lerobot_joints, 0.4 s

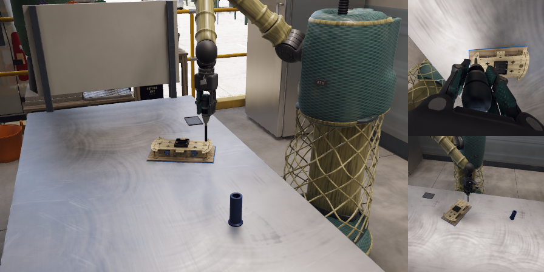R joints 145 34 22 116 -56 -52 27, 660 -270 230, 0 -1 -100, 26 -97 1, 35. Torso joints 615. Base. Camera 1798 690 750, -70 -60 -39, -65 76 -1
{"j1.pos": 145.2, "j2.pos": 34.2, "j3.pos": 21.7, "j4.pos": 116.0, "j5.pos": -55.5, "j6.pos": -51.9, "j7.pos": 27.5, "grip.pos": 31, "t1.pos": 615.1, "forward.pos": 0.0, "left.pos": 0.0, "turn_left.pos": 0.0}

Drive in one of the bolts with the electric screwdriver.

{"j1.pos": 144.4, "j2.pos": 33.9, "j3.pos": 21.2, "j4.pos": 116.0, "j5.pos": -56.0, "j6.pos": -50.9, "j7.pos": 27.7, "grip.pos": 22, "t1.pos": 615.2, "forward.pos": 0.0, "left.pos": 0.0, "turn_left.pos": 0.0}
